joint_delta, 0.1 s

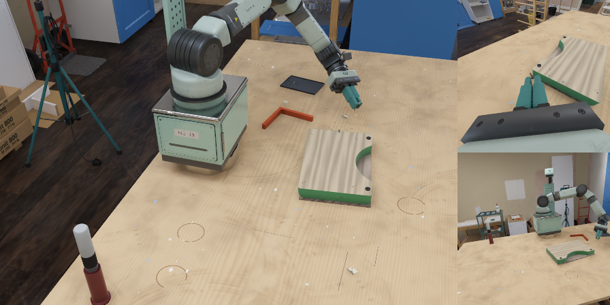R joints -74 74 -26 80 -38 63 -52, 417 284 863, 58 -69 -43, -70 -70 18, 6. Camera 557 -1236 1749, -30 76 -58, 94 34 -5

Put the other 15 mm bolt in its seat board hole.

R499559443477501537601494
